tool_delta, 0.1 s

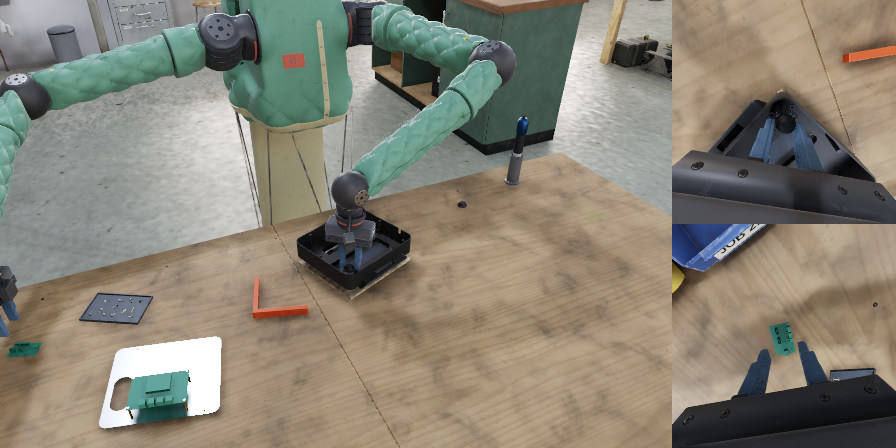R -741 831 843, 0 100 0, -6 0 100, 39. L 15 831 1030, -2 100 -2, -96 -1 29, 27. Camera 913, -1 57 82, 100 2 0

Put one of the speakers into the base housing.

R500500500 L500500518498505500490
